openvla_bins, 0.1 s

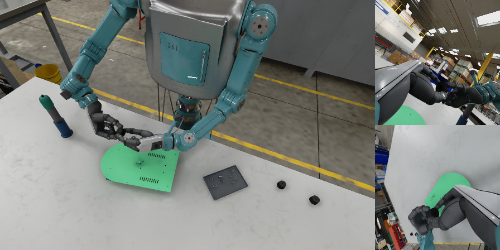R -234 22 684, 93 33 -19, -22 87 44, 13, tips 16 26 124, 15 64 126, 6 45 62. L -217 29 679, -92 -33 20, 34 -44 83, 13, tips 15 -27 124, 15 -66 125, 7 -45 63. Base. Camera 1490, 7 -63 -77

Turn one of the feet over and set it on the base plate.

128 128 128 128 128 128 37 128 122 129 127 134 129 128 128 128 128 128 128 128 128 128 0 128 128 128 128 128 128 128 128 128 128 128 128
